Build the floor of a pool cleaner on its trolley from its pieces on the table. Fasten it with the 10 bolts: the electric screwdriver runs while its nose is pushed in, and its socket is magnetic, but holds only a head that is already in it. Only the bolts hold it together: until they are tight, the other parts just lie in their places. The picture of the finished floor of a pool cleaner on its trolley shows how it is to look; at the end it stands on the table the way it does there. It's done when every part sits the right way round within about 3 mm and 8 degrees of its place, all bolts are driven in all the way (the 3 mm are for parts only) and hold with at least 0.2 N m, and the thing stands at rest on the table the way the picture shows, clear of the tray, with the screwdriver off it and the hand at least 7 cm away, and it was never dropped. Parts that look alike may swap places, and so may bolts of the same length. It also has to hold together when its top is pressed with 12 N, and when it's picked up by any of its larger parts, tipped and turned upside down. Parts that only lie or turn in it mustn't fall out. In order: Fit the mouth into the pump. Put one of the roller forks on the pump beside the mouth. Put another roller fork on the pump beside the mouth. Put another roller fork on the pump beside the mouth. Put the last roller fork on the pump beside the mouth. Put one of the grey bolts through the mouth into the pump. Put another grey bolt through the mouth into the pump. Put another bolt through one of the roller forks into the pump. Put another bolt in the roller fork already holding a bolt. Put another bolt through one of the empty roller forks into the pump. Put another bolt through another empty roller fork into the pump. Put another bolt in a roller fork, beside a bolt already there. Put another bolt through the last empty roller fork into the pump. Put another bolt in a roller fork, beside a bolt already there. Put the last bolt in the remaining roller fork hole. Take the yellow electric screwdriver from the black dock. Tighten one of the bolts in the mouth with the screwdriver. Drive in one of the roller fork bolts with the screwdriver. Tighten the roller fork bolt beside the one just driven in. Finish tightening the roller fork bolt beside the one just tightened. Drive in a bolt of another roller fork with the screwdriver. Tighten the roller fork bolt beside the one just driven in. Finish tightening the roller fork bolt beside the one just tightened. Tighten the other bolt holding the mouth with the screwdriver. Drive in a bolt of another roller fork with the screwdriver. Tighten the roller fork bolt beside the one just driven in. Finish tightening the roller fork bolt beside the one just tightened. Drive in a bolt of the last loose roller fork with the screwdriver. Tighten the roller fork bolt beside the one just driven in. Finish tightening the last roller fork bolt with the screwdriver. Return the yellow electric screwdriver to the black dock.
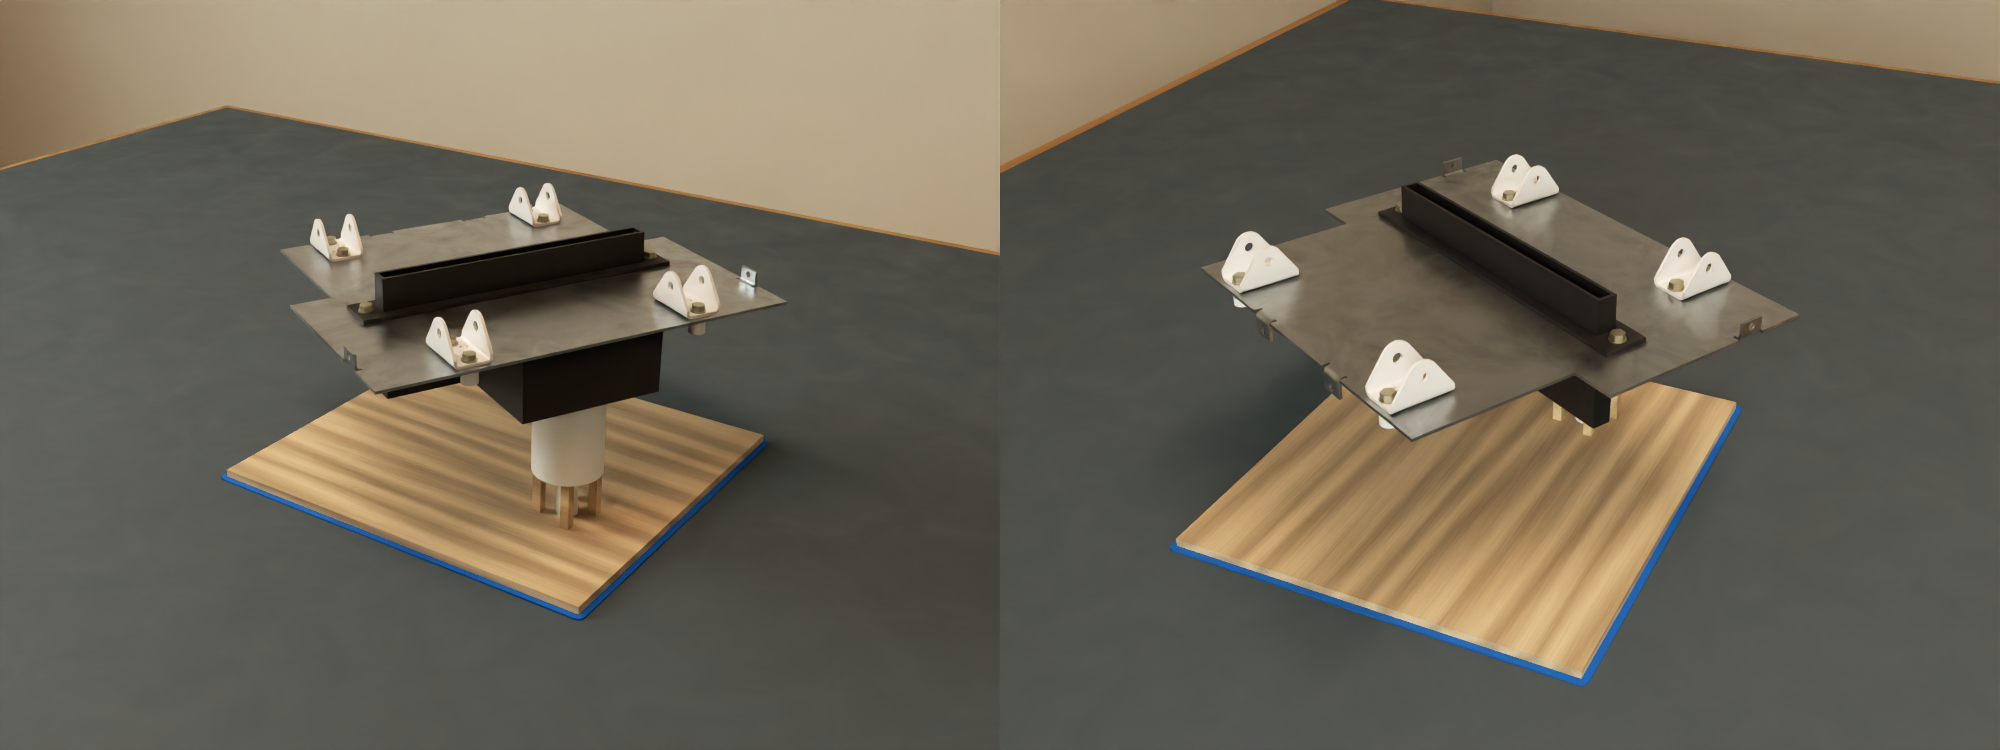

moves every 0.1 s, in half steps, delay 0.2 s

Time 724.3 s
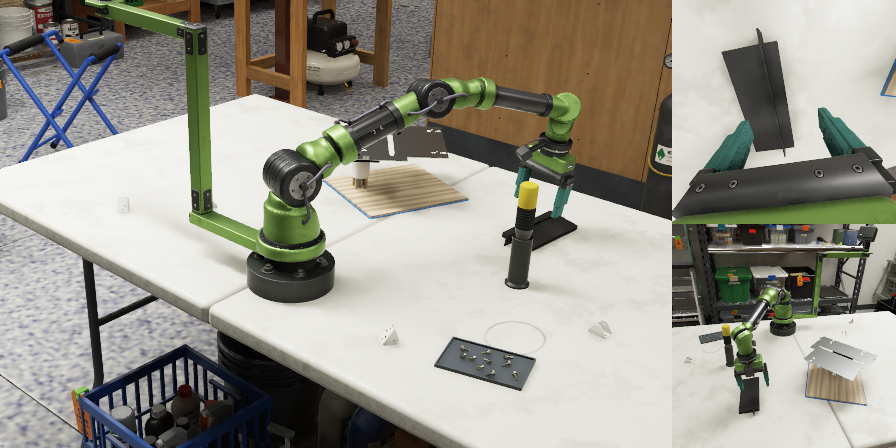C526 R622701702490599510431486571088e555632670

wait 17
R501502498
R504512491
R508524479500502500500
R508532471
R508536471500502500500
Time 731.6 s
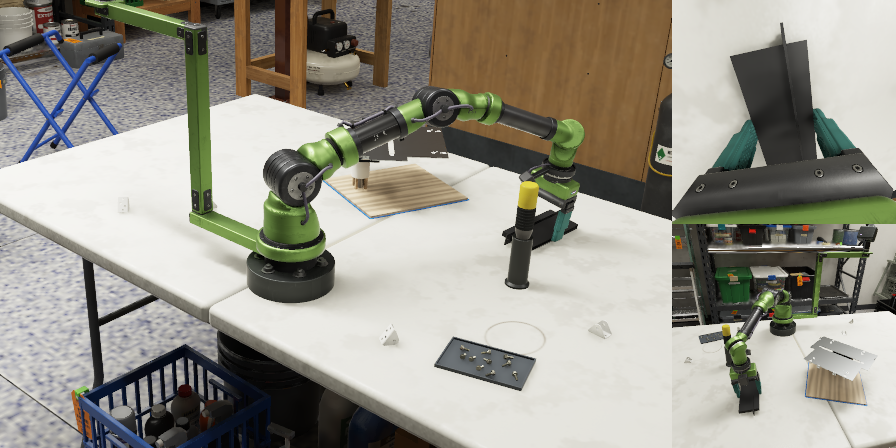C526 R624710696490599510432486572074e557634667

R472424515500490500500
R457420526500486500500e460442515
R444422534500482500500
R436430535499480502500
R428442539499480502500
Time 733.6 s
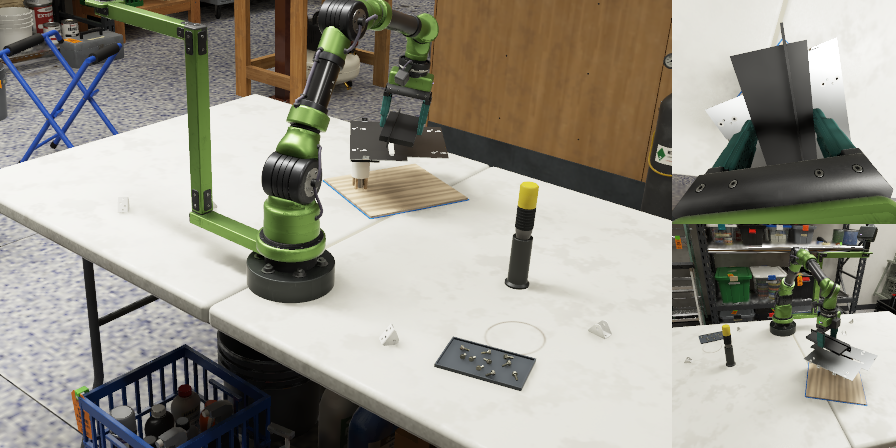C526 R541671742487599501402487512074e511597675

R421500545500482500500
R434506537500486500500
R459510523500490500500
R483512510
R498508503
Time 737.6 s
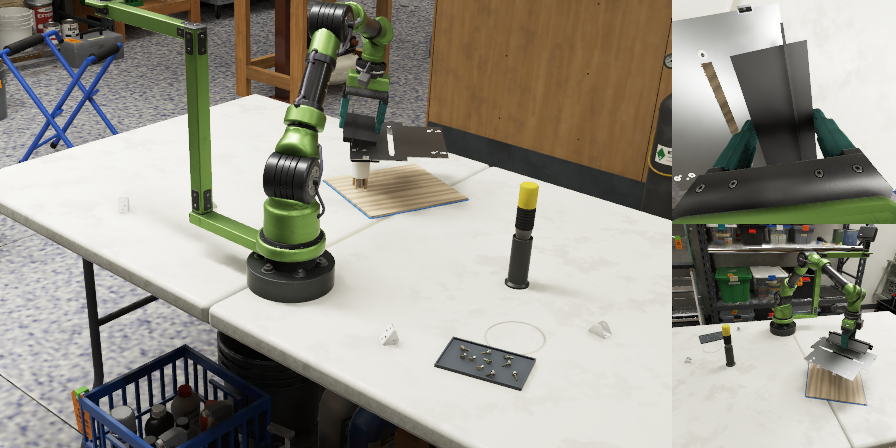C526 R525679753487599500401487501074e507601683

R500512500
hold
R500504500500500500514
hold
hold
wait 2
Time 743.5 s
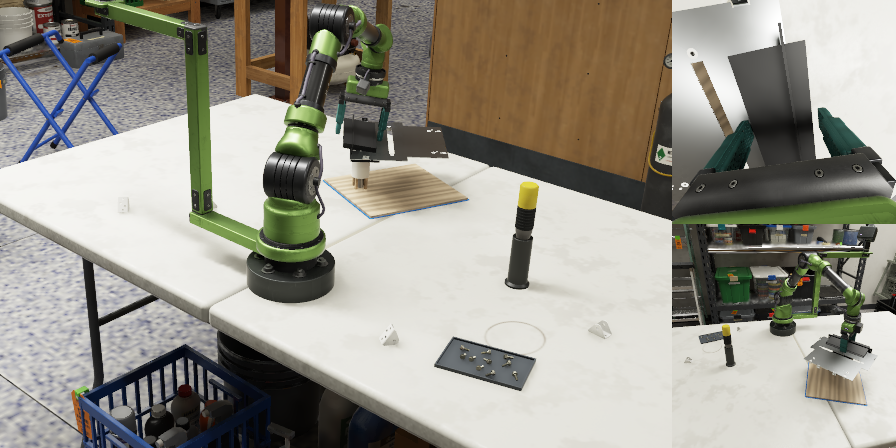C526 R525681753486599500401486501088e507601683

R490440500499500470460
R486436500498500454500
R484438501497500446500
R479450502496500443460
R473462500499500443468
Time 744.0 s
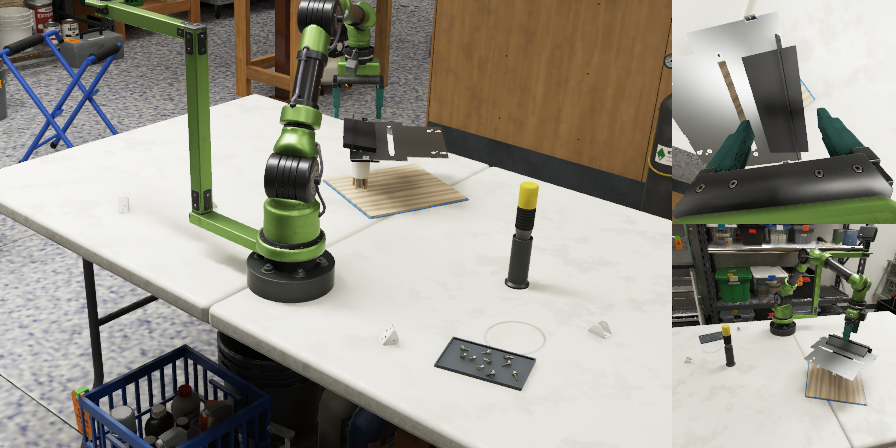C526 R523665753517599499401517501064e497596678

R467478501499500443500
R463490503496500443500
R469512502496500443500e452518522
R479532502497500442500e465526532
R484546501497500442500e473536545
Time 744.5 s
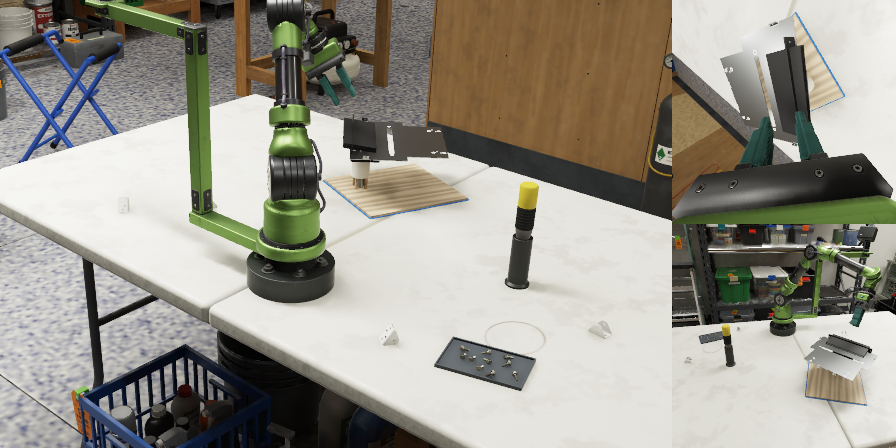C526 R515660754560580499420560501032e482597679

R487550501497500442500e473548555
R489550502498498444500e472556556
R492548501498498447500e470562555
R499540502500500456500e476560547
R504532501500500466500e485552538
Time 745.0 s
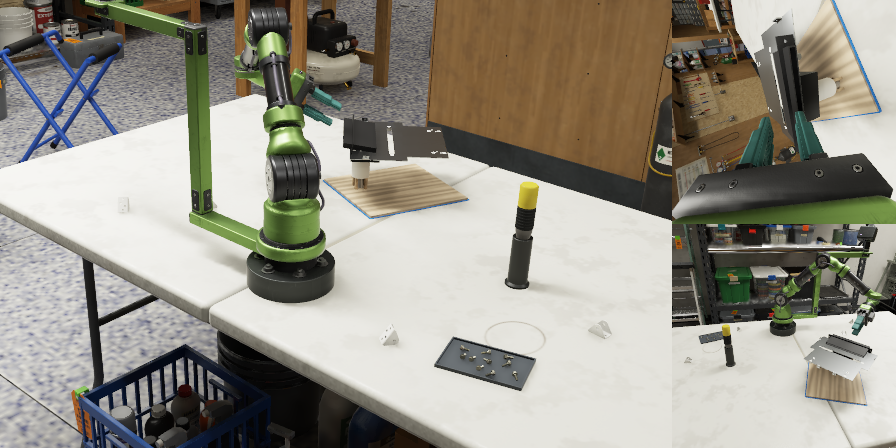C526 R511672754592538499462592499032e474610693

R513524499500500476500
R520518500499500484500e506524519
R527512500
R531508498e527502507
R528504498500500500500
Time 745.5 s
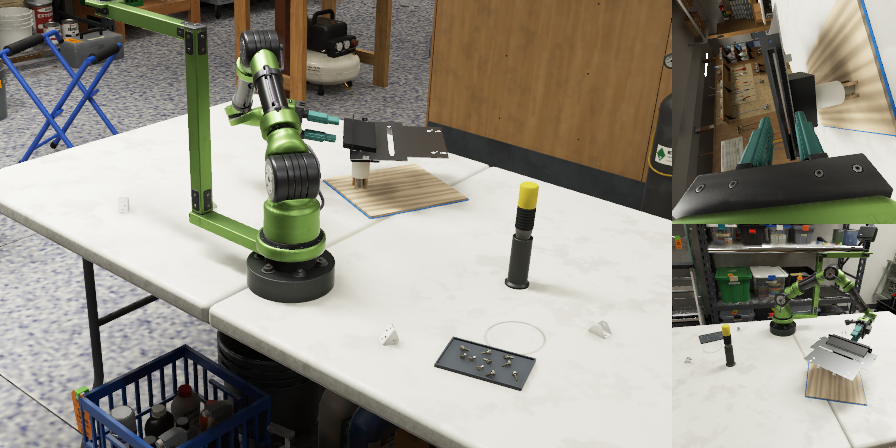C526 R514680754599514499486599500032e473619700

R523502499
R514502500
R506500499500500500468
R500500500
hold
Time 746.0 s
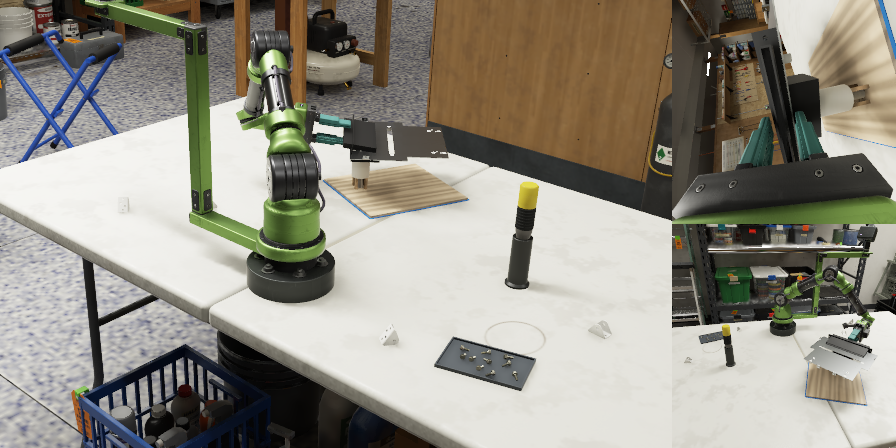C526 R520681754599514499486599500032e477618700

hold
hold
hold
hold
hold
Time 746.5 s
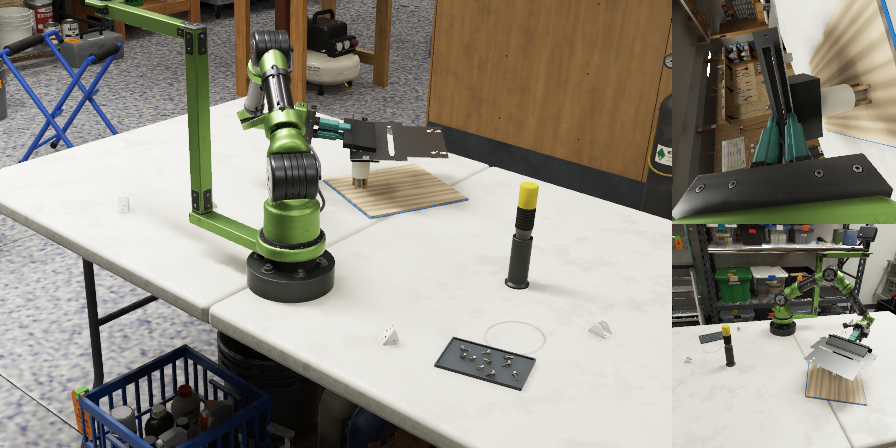C526 R520680754599513499487599500010e477618700

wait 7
R500498500
R501484498
R506466499499500504500
R517462500502500521500
R527466500503498537500
R534470500503498547500
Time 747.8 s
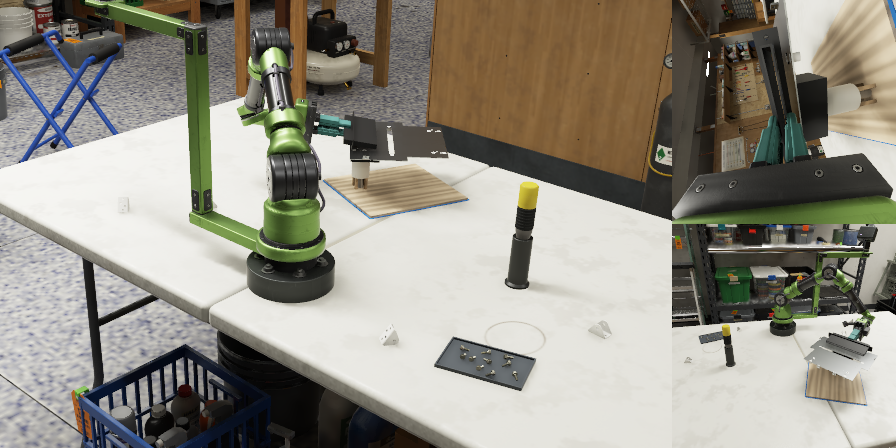C526 R521675754598520499480598500010e480613697

R534472500504500552500
R531470498505500555500
R527468497505498555500
R528474498504498552500
R530480499504498552500
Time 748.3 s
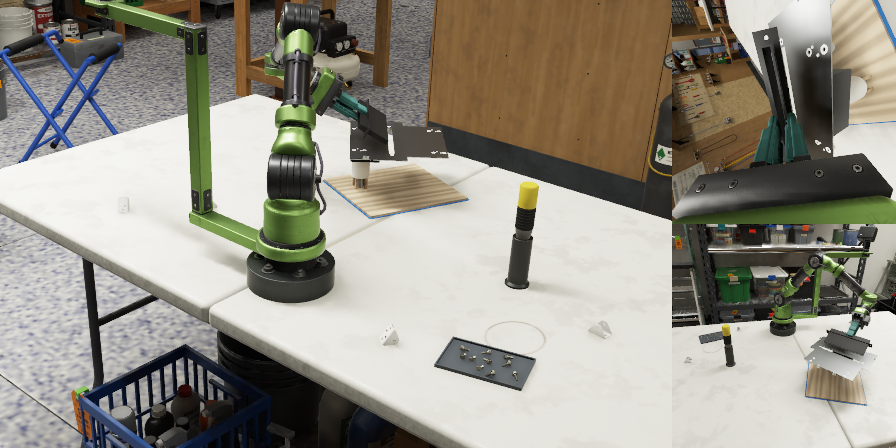C526 R529668753580559501441580502010e496599683

R533486499505498555500
R536486498505498555500
R534482497503498551500e554502480
R527480497503498544500
R518496498503500534500
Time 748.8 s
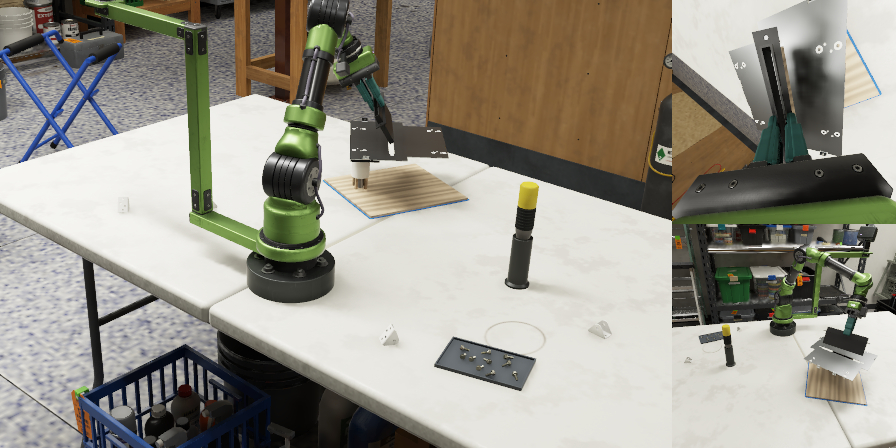C526 R538662753538593504407538502010e510596674

R510512500502500521500
R506518499
R503516500
R500510500
hold
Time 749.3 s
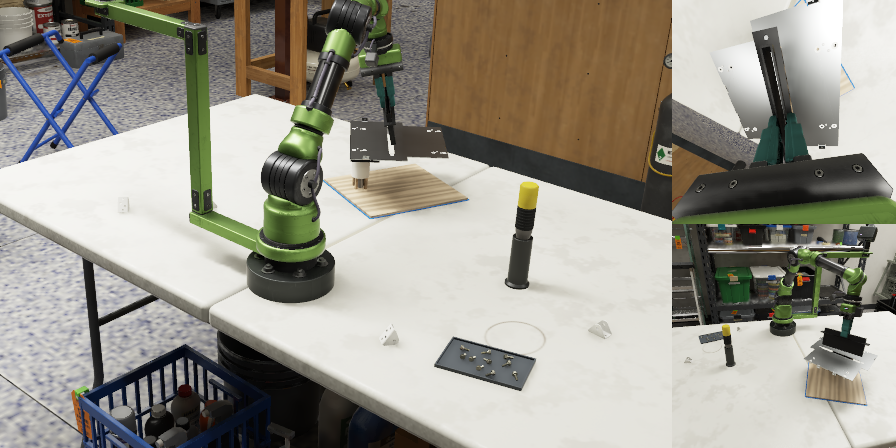C526 R541664753521598506402521503010e515597674

R500500500
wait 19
R500502497499500502500
R500506497
R501508496
R501510496
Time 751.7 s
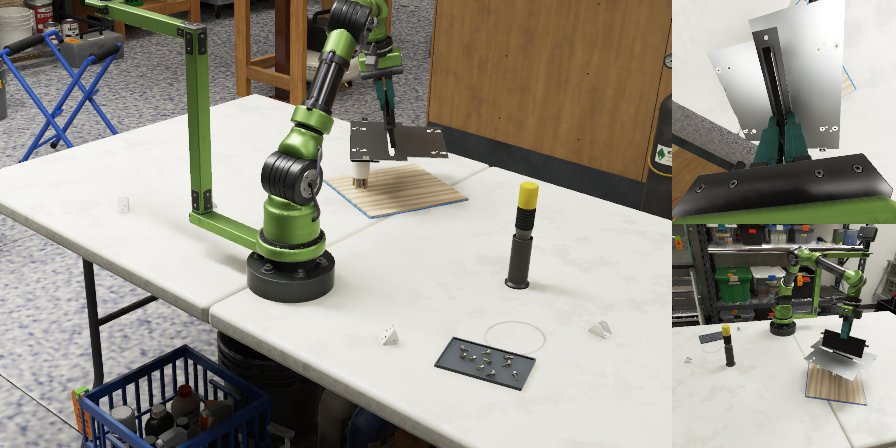C526 R541665753520598505402520503010e515597674

R500510497
R498510499
R498508499
R497506500
R497504500
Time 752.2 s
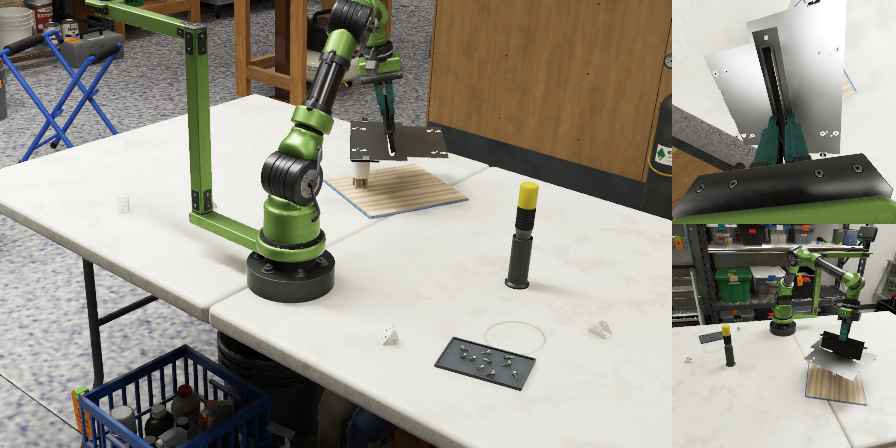C526 R541668752521598505402520503010e516597674

R496504499
R496504499502502501500
R493504500
R496504499501502506500
R498504499501502508500
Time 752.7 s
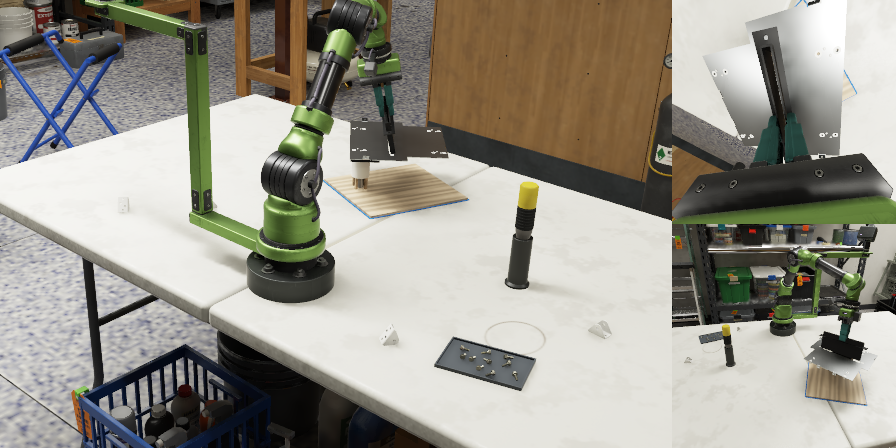C526 R541668752522597505402522502010e515597674

R501506498501500508500
R501506498501500508500
R502508497500502510500
R502508497502502511500
R501510496501500508500
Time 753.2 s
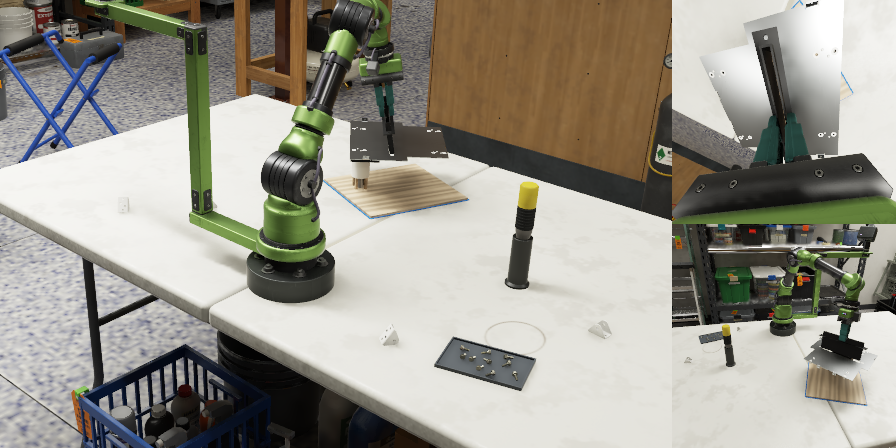C526 R541668752517599505401516502010e517598674

R501510496501500508500
R502512494501502508500
R503512492500502510500
R503514492
R504514491499502509500
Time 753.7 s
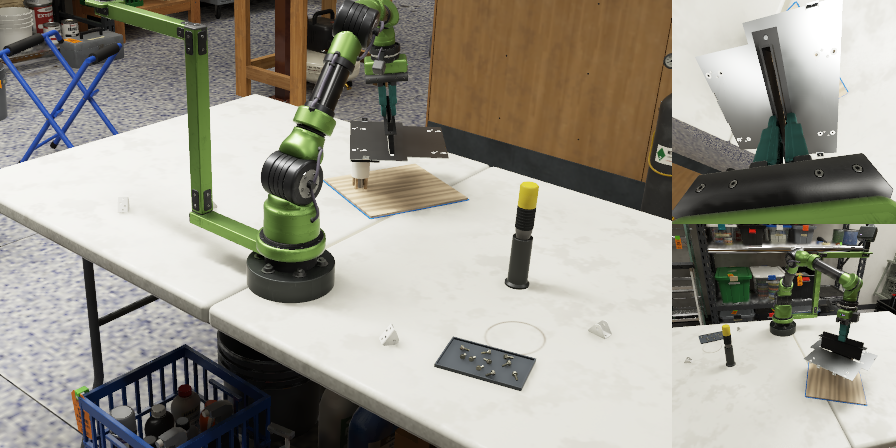C526 R542668752510599506400510502010e519599673

R504516491499502509500
R502518494500500507500
R502520497500500507500
R502522497
R503524495498502506500
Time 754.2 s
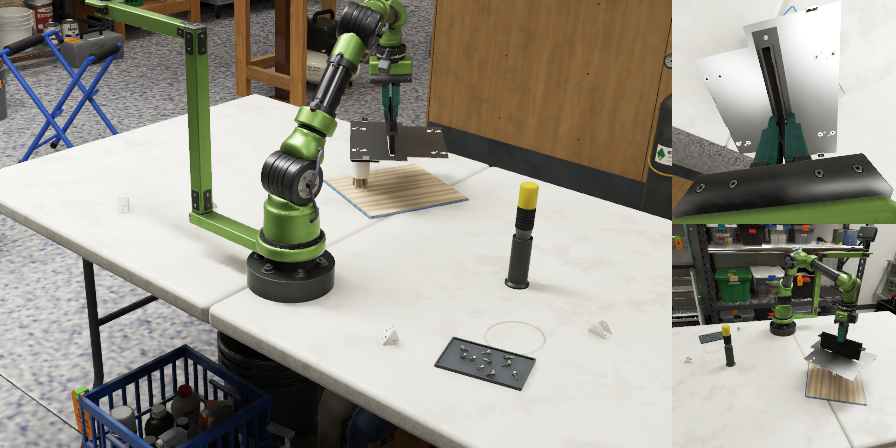C526 R543668751505600504400505501010e521600674

R503524495498500506500
R503526495497500508500
R498498499501500498500
hold
hold
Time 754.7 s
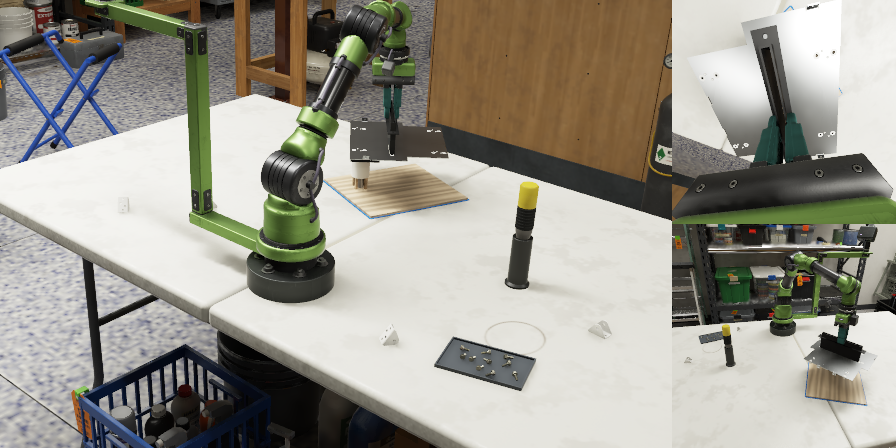C526 R543669752501600503400501501010e522601675

hold
hold
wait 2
R502496501
R500488500
R500482500500500497500
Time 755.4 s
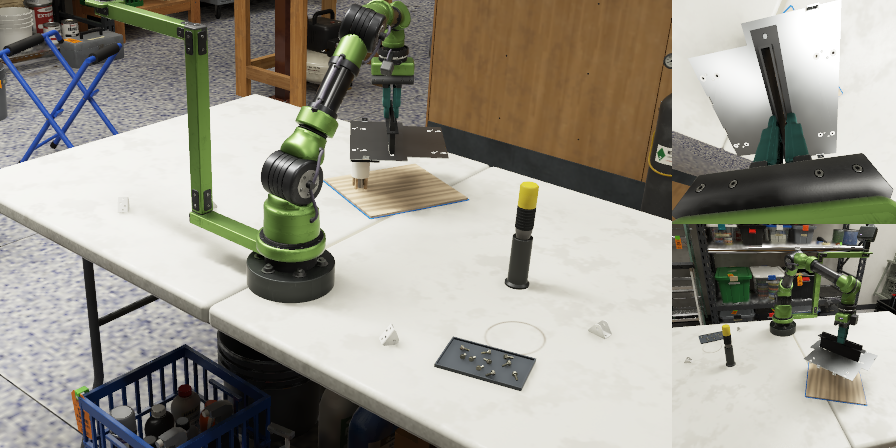C526 R543669751503600504400503501010e522601674

R497482500499502494500
R494486501499502487500
R493490503501502478500
R493494503502502477500
R493498503500500483500
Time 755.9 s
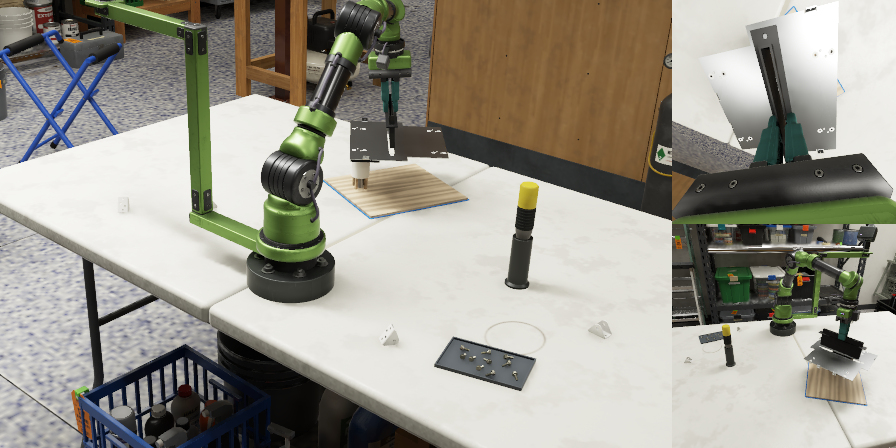C526 R542665752512599504401512503010e518598674

R497498500500500490500
hold
hold
hold
hold
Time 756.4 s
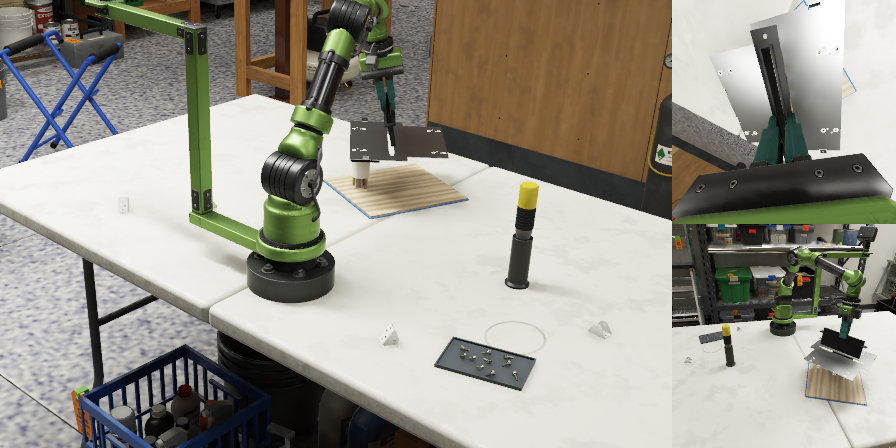C526 R542664752521598505402521503010e515597673

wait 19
R500502500
R498506499504500501500
R500508497507500500500
R500508497506500499500
R500508500503498500500
R500510500
R500510500502500501500
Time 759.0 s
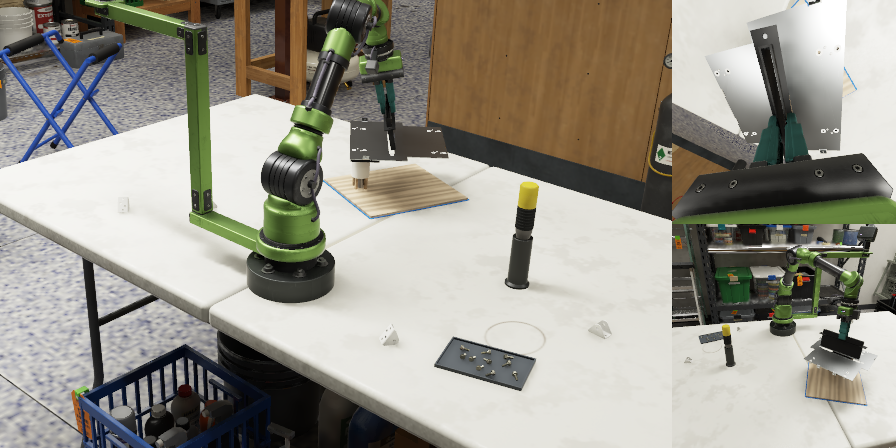C526 R541666752521597508402521503010e515596672

R498508499
R498504499
R497502500
R496502499
R493502500
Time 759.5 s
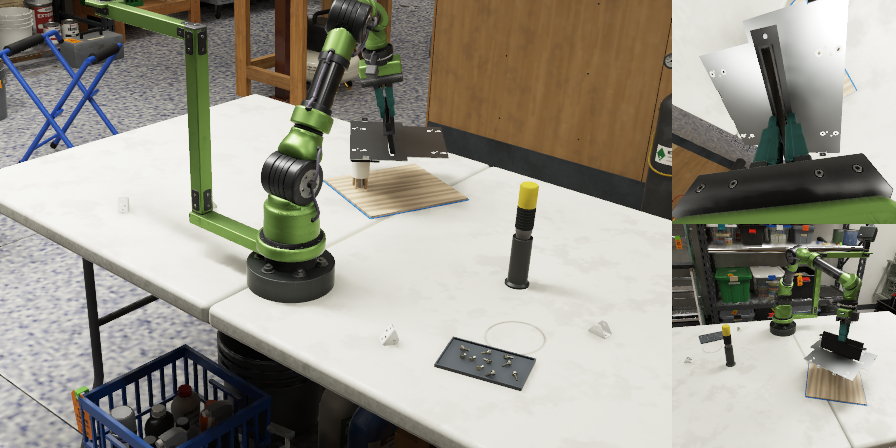C526 R541668751521597509402520503010e515596671

hold
R498502499501500506500
R500502500501500508500
R501504498500502510500
R501504498500502510500
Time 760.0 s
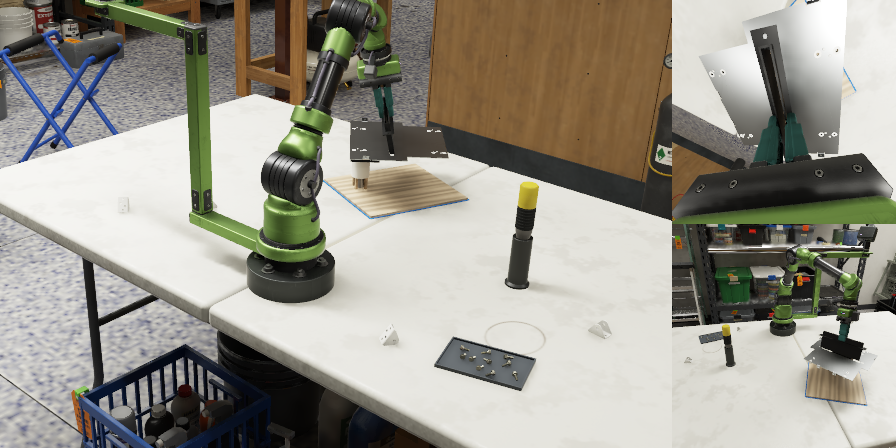C526 R541668751519598509402519502010e515596671

R502506497502502511500
R502506497
R501508496501502508500
R502508494500502510500
R503510492500502510500
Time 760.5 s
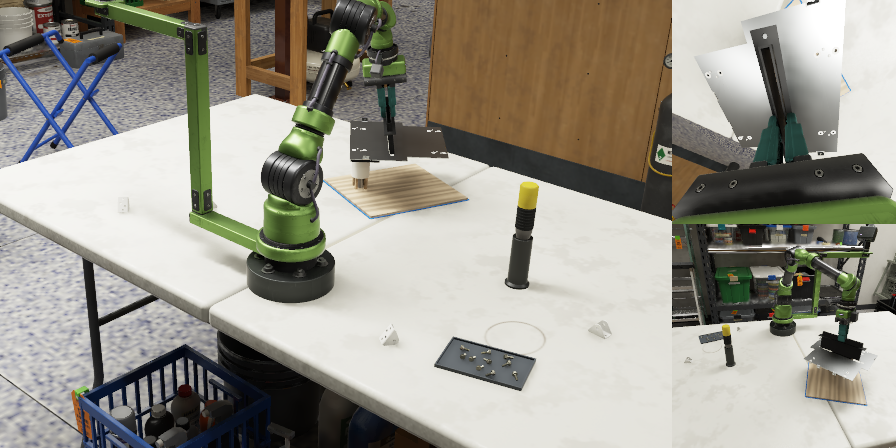C526 R542668751513599509401513502010e517597671

R503510492500502510500
R503512492499502509500
R503514492499502509500
R503516492497500508500
R502518494498500506500
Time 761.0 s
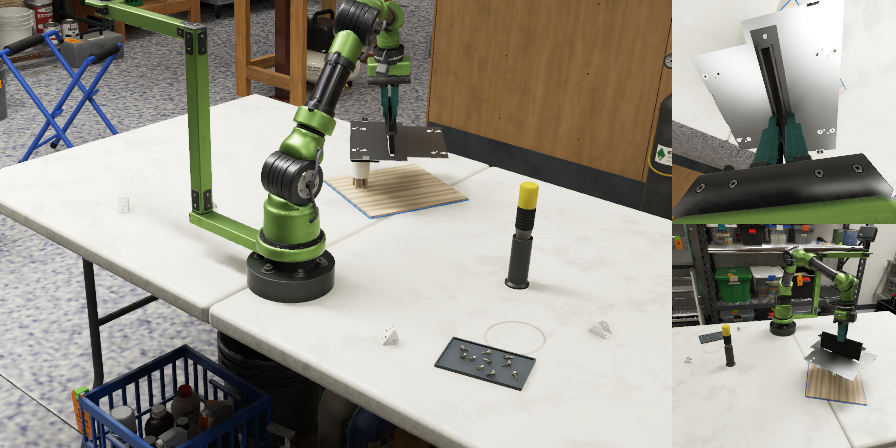C526 R543668751507599509400507502010e520598671

R503520495498502506500
R503524495497502508500
R503526495497502508500
R502526494498502506500
R498498499501500498500
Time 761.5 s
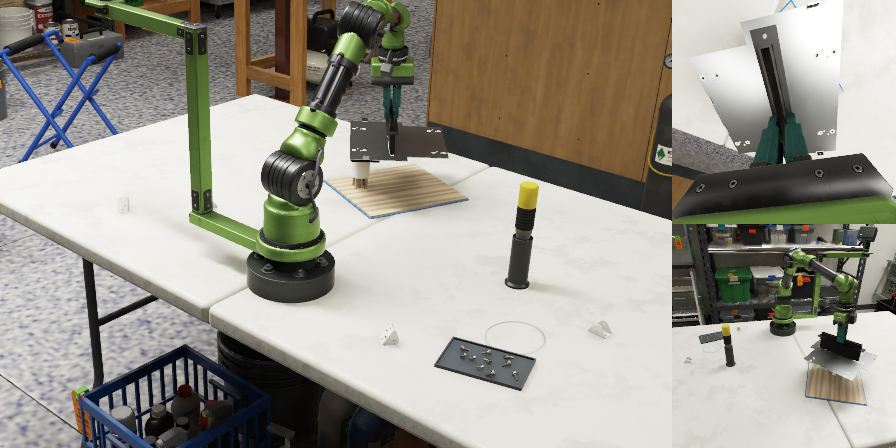C526 R543669751502600508400502502010e522600673

hold
hold
hold
hold
R502498501
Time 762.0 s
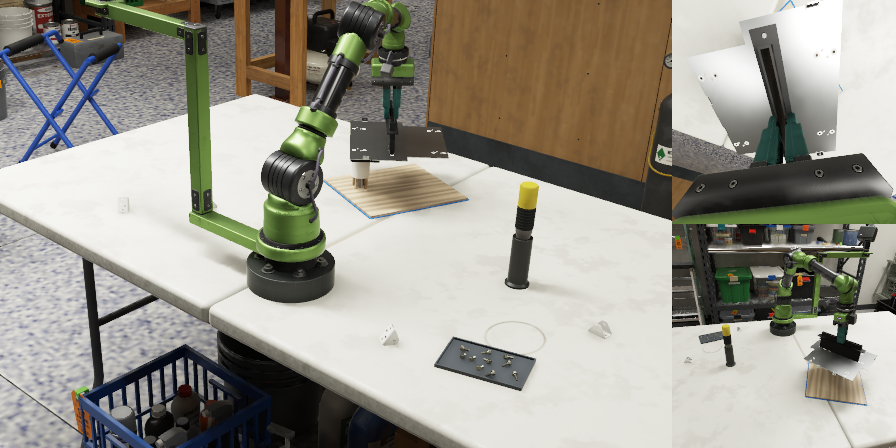C526 R543669751503600508400503502010e521599672

hold
R500494500
R500486500
R503482500499500504500
R504484501502500511500
R507488500503500520500
R512492501503498527500
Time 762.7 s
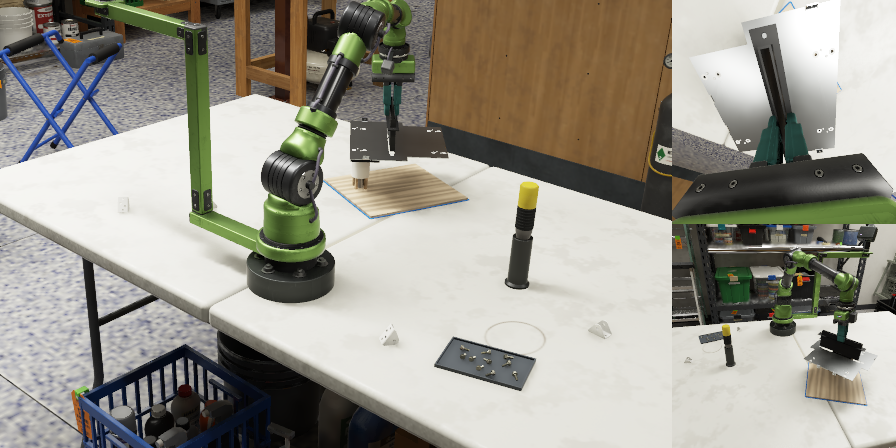C526 R544666751499600508400499502010e522599672

R512496501503498527500
R509498501502500521500
R506498502502500511500
R502500501501500506500
R500500500
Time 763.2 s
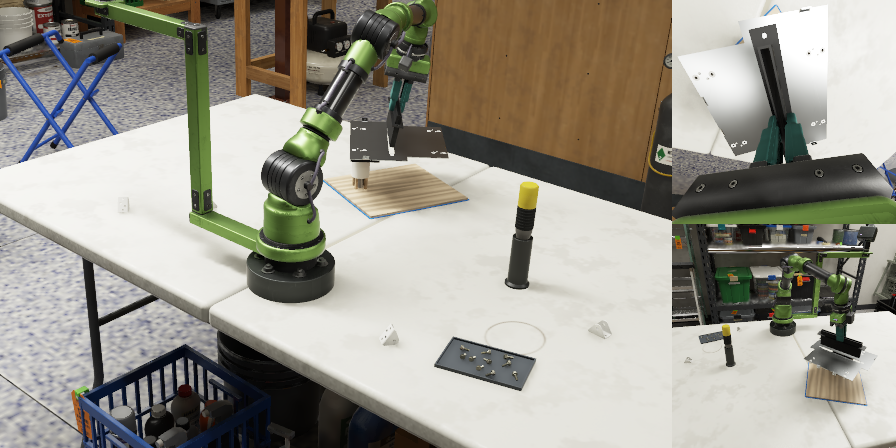C526 R546665752480597510402480501010e529604673

hold
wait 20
R500502500
R500506497503500500500
R500510497
R501510498503502500500
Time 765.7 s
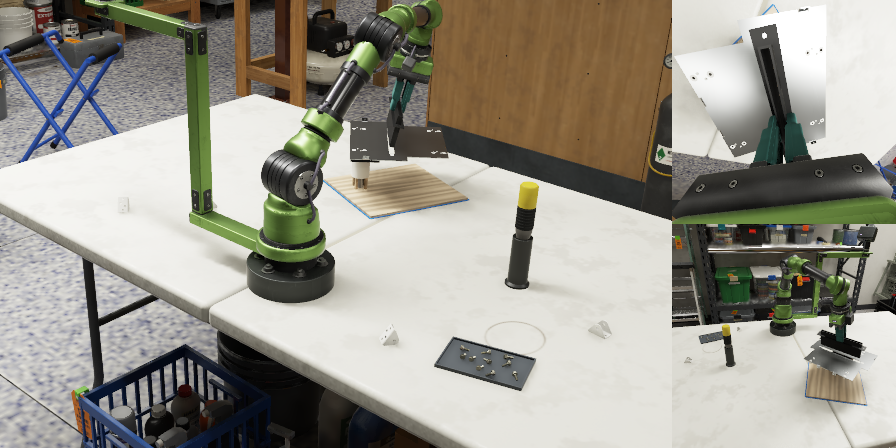C526 R546665751479597511402479501010e529604673

R501510498503502500500
R501508498
R500508500
R500506500
R503504500
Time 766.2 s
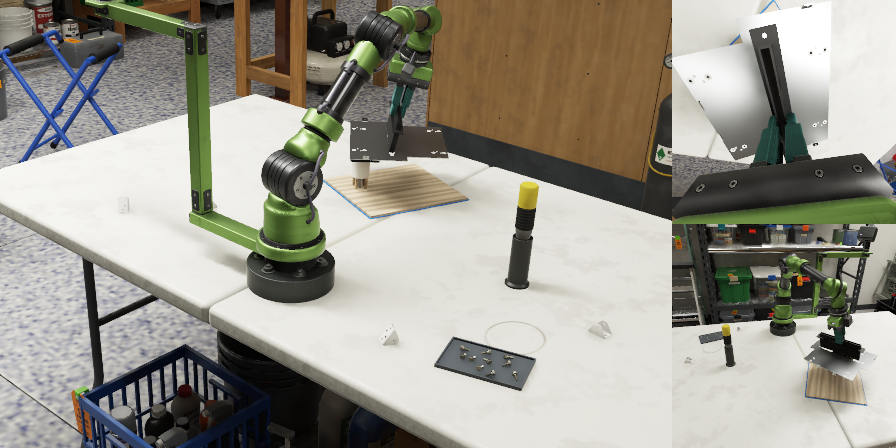C526 R546668751479597513402479501010e529603672

R506502499
R506502499
R506502499
R506502499501498496500
R504504498500498493500
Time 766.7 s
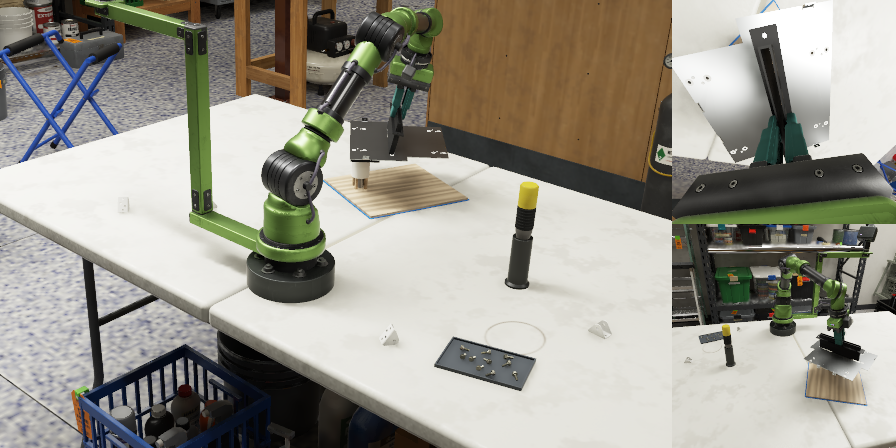C526 R547668751479597513402478502010e530604672

R501504498501498491500
R500504497501498488500
R500506497501498488500
R500508497500498490500
R501508496500500490500
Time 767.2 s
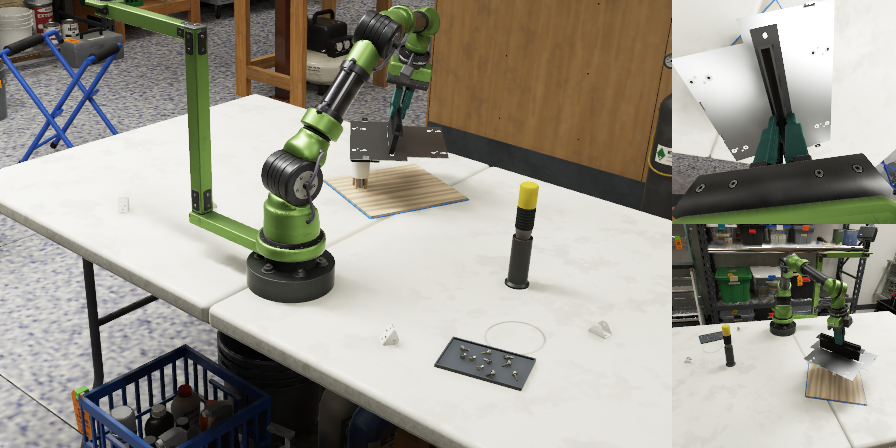C526 R546668751484598513401484502010e527602671

R499510494500500490500
R500510493499498492500
R500512493500498493500
R499512492499498492500
R499512492499498492500
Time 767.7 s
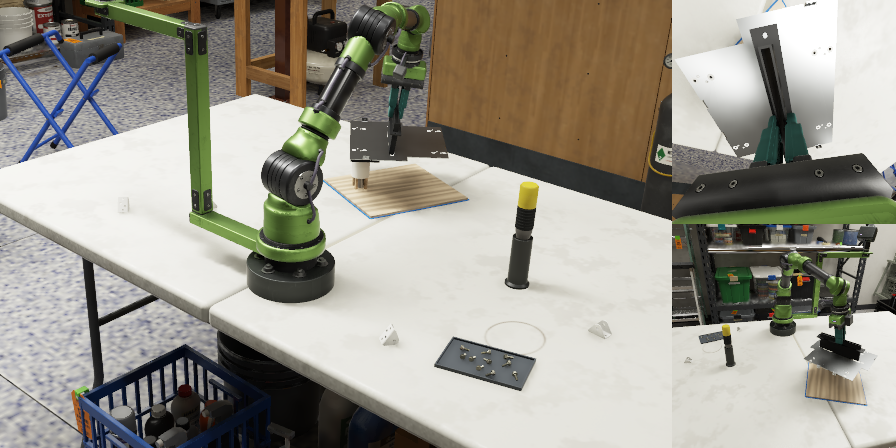C526 R545668751490599514401490502010e525600670

R500514490497500493500
R500518490497500493500
R499520492495500494500
R499522494496500495500
R499524494496500495500
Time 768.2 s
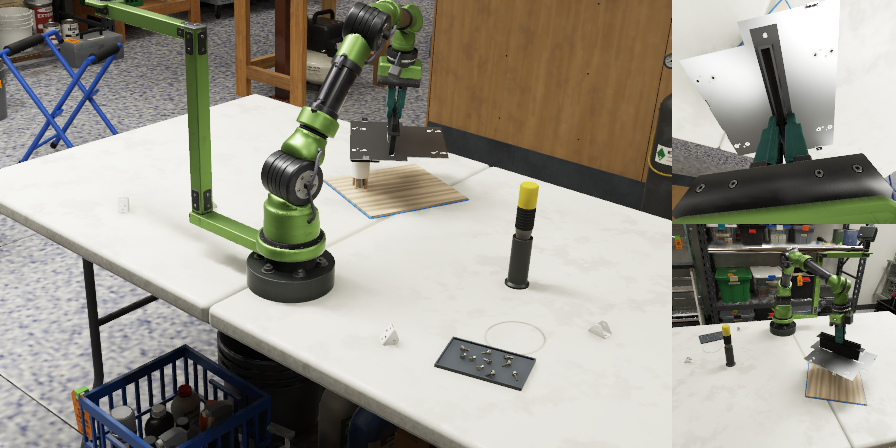C526 R544668750496599513400495502010e523599670

R500498500502500501500
hold
hold
hold
hold
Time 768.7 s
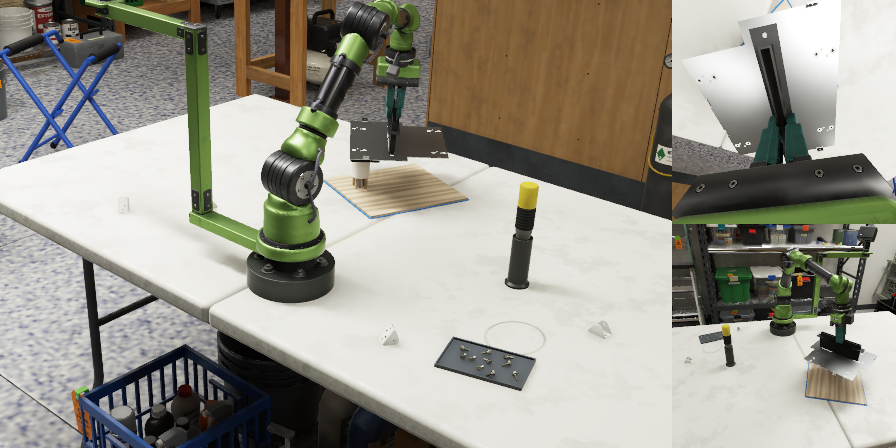C526 R544669750496599512400496503010e523599670

hold
hold
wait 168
R500496500
R502490501500500503500
R504484505501498508500
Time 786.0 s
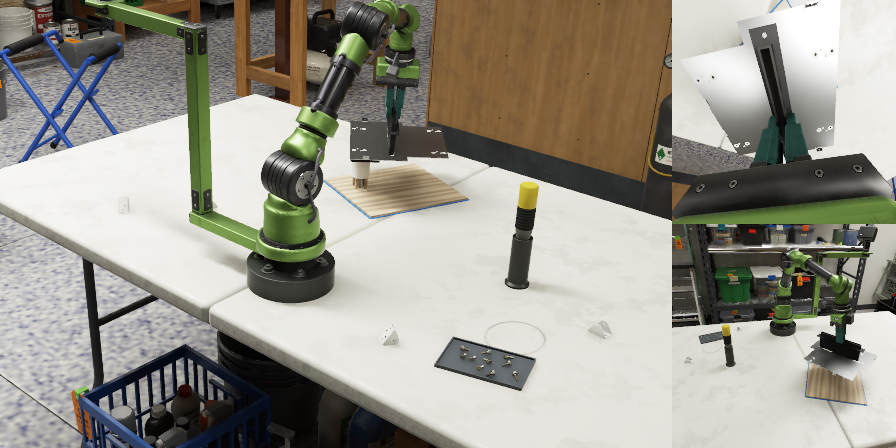C526 R544668750496599512400496503010e522599670

R507488510504498515500
R509492511506498519500
R507496510504498518500
R504496508503498512500
hold
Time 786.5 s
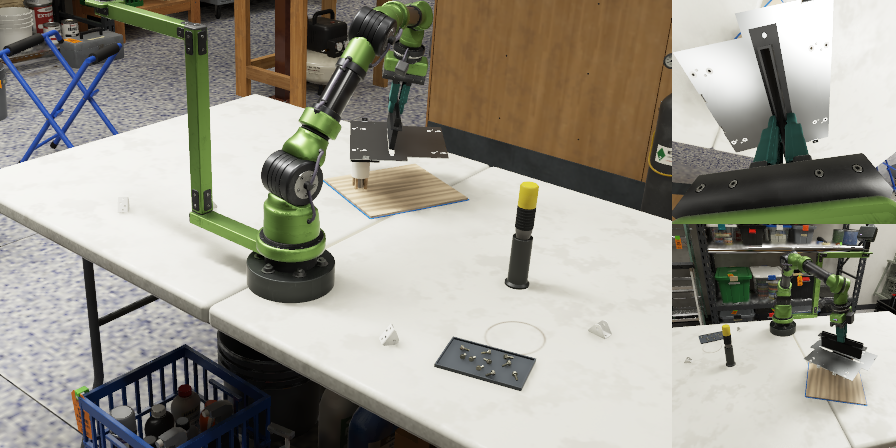C526 R546665753483597515401483501010e527602672

R502498501502500501500
hold
hold
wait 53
R500504500
R500508500500500503500
